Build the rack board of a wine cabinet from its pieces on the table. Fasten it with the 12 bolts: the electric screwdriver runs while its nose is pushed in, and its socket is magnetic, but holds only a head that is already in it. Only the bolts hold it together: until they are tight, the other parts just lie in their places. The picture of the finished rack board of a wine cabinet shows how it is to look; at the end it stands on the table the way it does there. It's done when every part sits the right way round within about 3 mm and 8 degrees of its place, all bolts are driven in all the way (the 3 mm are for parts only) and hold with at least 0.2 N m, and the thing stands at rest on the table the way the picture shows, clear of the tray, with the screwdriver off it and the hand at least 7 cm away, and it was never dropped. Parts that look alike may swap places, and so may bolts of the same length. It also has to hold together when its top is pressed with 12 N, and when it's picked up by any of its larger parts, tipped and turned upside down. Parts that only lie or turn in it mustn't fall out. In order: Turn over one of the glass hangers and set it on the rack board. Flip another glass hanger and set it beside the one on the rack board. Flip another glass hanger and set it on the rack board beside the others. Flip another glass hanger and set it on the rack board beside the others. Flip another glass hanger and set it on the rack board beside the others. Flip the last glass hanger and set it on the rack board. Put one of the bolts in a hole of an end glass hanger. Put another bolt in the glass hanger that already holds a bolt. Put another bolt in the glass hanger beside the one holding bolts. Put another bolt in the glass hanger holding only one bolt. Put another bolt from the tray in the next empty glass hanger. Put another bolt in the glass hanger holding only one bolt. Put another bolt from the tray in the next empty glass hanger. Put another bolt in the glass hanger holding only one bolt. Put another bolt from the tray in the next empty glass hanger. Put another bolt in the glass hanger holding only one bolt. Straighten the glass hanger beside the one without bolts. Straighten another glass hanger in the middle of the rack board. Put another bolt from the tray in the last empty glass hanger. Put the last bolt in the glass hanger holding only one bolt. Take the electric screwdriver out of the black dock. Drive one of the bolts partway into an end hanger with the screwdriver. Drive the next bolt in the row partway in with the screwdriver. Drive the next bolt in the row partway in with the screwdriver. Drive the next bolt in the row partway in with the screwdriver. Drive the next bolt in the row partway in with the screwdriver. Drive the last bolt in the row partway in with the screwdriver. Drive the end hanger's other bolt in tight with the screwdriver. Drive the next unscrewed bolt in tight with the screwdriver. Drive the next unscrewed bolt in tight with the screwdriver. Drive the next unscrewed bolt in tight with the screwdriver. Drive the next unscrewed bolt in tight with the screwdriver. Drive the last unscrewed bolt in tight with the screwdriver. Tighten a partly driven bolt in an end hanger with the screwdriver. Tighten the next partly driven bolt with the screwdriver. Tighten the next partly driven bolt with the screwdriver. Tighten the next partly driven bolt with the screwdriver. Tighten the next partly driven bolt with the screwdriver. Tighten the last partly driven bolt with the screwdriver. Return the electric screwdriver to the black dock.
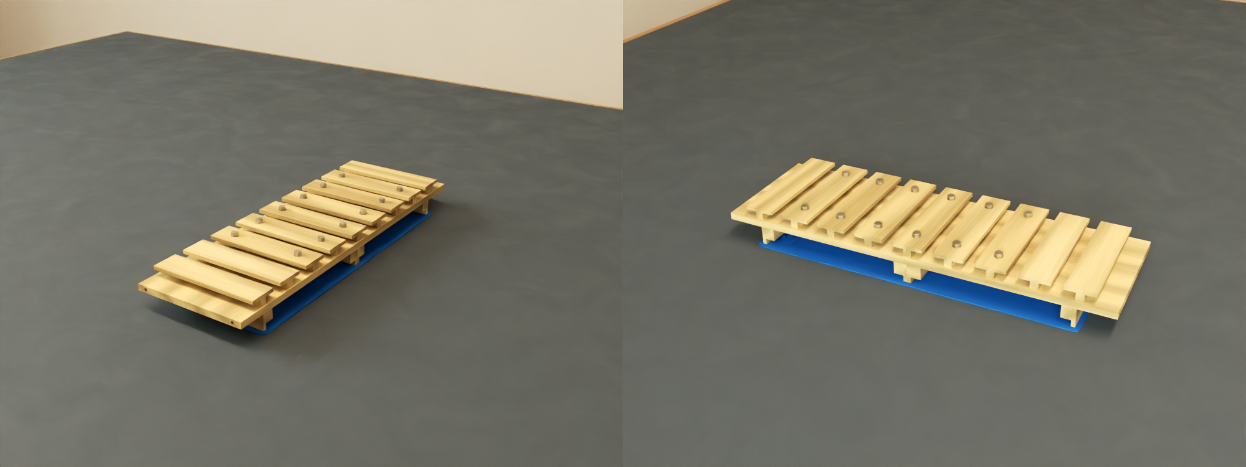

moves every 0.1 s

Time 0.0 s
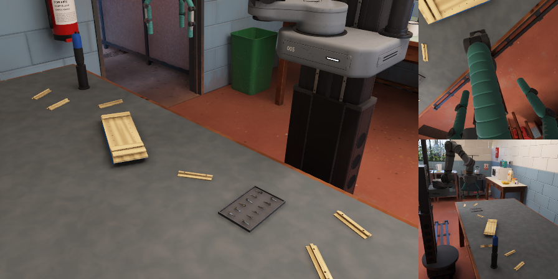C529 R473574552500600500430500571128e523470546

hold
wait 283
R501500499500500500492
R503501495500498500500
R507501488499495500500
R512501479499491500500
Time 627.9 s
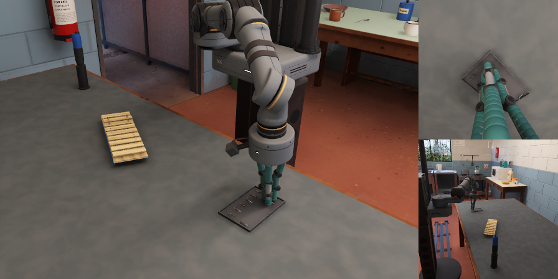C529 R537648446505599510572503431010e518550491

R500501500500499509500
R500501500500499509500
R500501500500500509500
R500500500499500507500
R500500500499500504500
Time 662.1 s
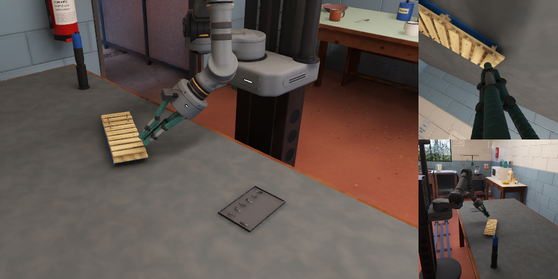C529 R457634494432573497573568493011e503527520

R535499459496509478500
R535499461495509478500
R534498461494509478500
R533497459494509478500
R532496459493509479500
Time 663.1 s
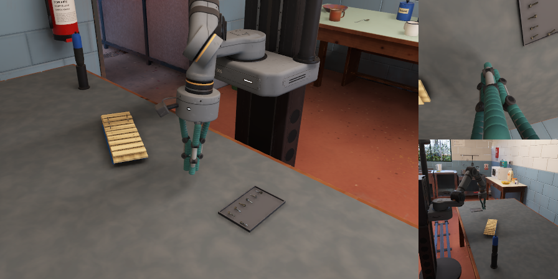C529 R489633456492599490592503462011e497523510

R504500495498501497500
hold
hold
hold
hold
hold
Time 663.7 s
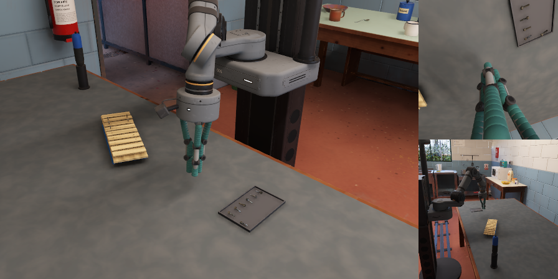C529 R491633455495599488592500461011e497523510

B500506500
B499519500
B499535500
B498548501
B497556501
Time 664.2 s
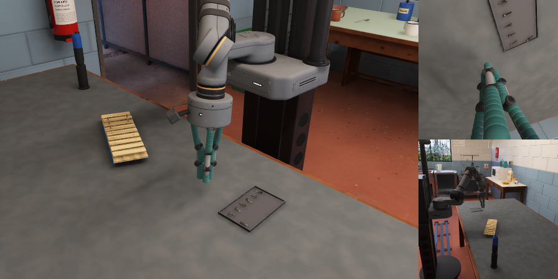C529 R500633446495599488592500461011e506523501

B498558500
B499554500
B498545500
B498532501
B500517500
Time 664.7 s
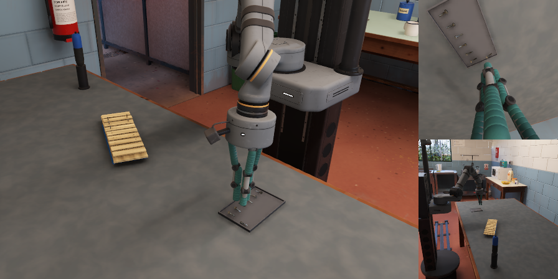C529 R519633427494599489592501461011e525523482

hold
hold
hold
hold
hold
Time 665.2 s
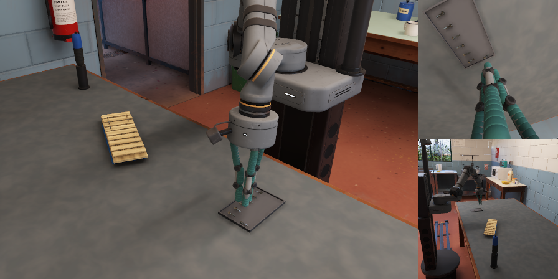C529 R519633426495599488592500461011e525523482

hold
hold
hold
hold
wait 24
R500501500
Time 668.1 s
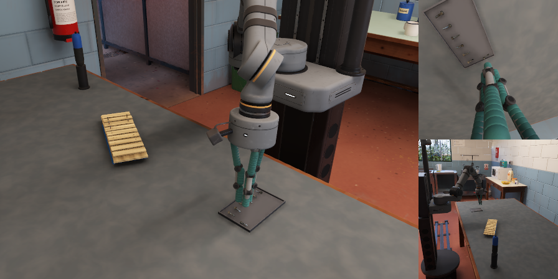C529 R519633426495599488592500461011e525523481

R500506501500501500500
R501513501499503500500
R501519501499504500500
R500521501499504500500
R500520500498504501500
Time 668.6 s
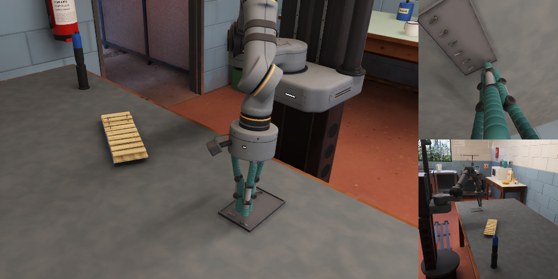C529 R519641427494599487590500456011e525527479

R500517500498504501500
R500509500
R500503500
hold
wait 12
R500501500
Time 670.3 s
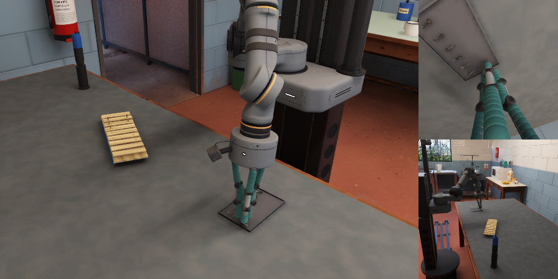C529 R519645426493599486588500453011e526529477

R499503500
R497504500
R497505499500501499500
R498504499
R500503499
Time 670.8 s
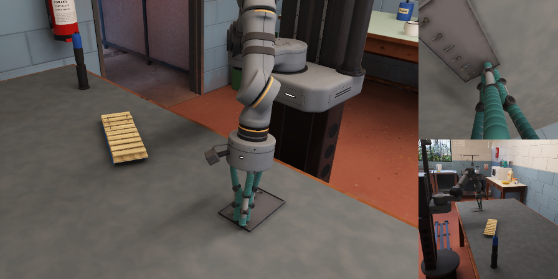C529 R518647426494599486588499452011e525530476

R501501499
R502501499
R502501499
R503501498
R503500498
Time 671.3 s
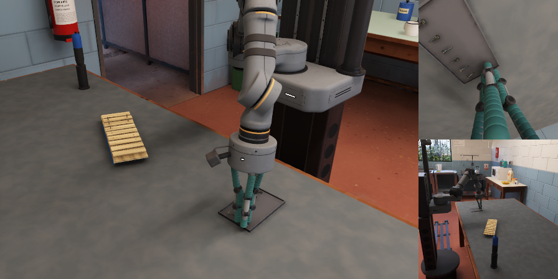C529 R519648426493599486588499453011e525531476

R502501499
hold
R501502500
R501503500
hold
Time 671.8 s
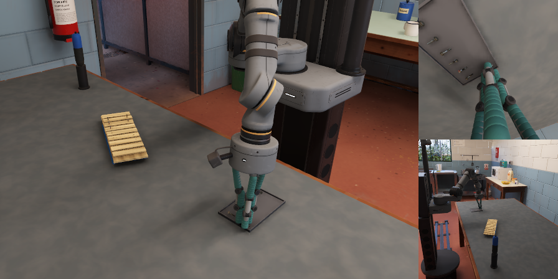C529 R520648425493599486588499452011e526531475

hold
R501503501501500500500
hold
hold
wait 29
R500501500
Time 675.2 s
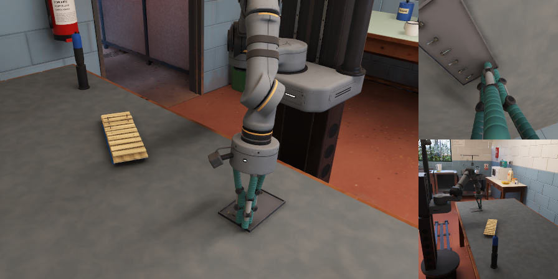C529 R520648425493599487588500452011e526531475

R500498501
R501491499
R504484497
R508478492
R512473488
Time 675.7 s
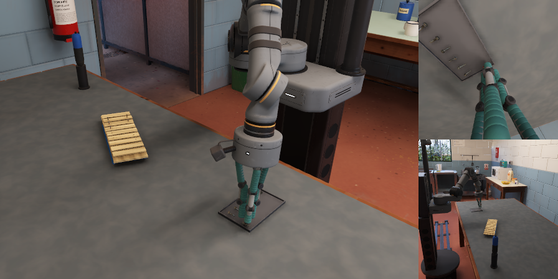C529 R522642424493599487588500452011e527528477

R513474486
R510481489
R505490493
hold
R501500500
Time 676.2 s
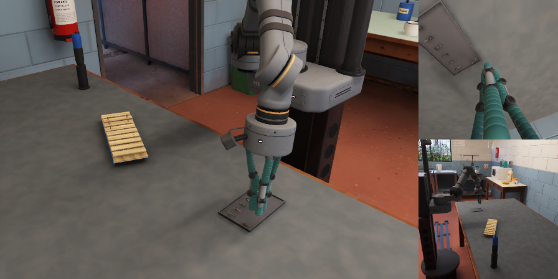C529 R526633419493599487588500452011e530525477

hold
hold
hold
R500499500
R500493500
R500485500e499485500
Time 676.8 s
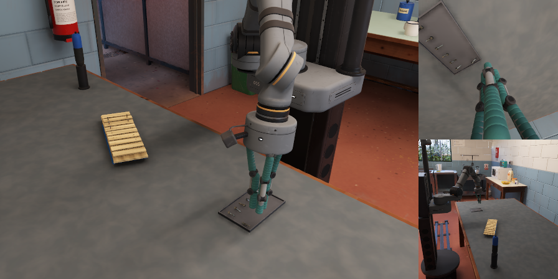C529 R526631419493599487588500452011e530525477

R500477500e499475499
R500473499e499471498
R500473500e498472498
R500476500e498473499
R500481500e497478498
